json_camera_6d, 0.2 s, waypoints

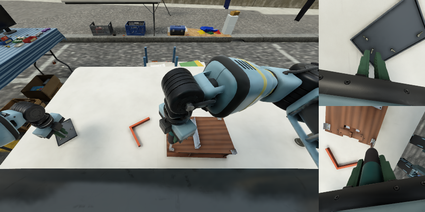R 47 98 394, 2 61 79, 50 68 -54, 33. L -514 152 611, 0 63 78, 15 -77 62, 11. Base. Camera 613, 0 -62 -78
{"right": {"position": [0.047, 0.098, 0.394], "rotation": [0.865, -0.404, 0.298, 0.501, 0.678, -0.537], "gripper": 0.033}, "left": {"position": [-0.514, 0.152, 0.611], "rotation": [-0.989, -0.119, 0.092, 0.150, -0.768, 0.623], "gripper": 0.011}, "base": [0.000, 0.000, 0.000]}

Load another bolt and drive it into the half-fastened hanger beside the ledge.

{"right": {"position": [0.047, 0.099, 0.394], "rotation": [0.865, -0.404, 0.297, 0.501, 0.678, -0.537], "gripper": 0.000}, "left": {"position": [-0.514, 0.152, 0.611], "rotation": [-0.989, -0.119, 0.092, 0.151, -0.768, 0.623], "gripper": 0.011}, "base": [0.000, 0.000, 0.000]}
